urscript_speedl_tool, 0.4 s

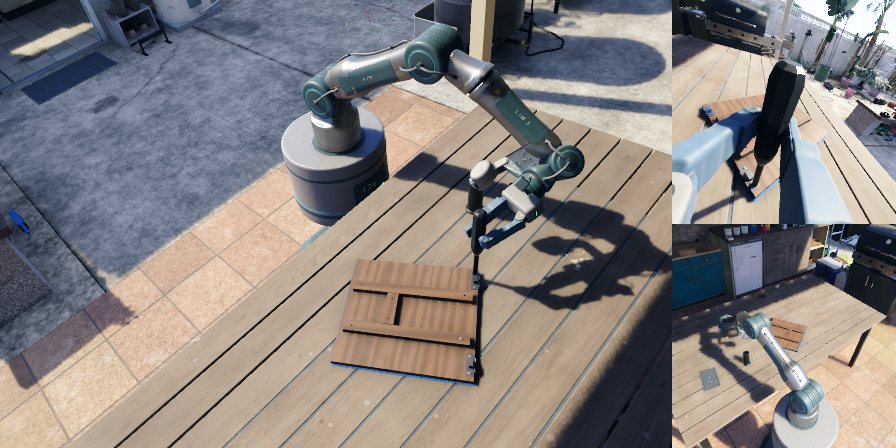R 177 849 740, -85 30 -44, -47 -1 88, 29. Base. Camera 1770, -11 72 69, 99 15 0

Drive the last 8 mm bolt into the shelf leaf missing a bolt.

speedl(in_tool([-0.003, 0.000, 0.001, 0.00, 0.00, 0.00]), a=5)
rq_move(255)
set_base([0.000, 0.000, 0.000])
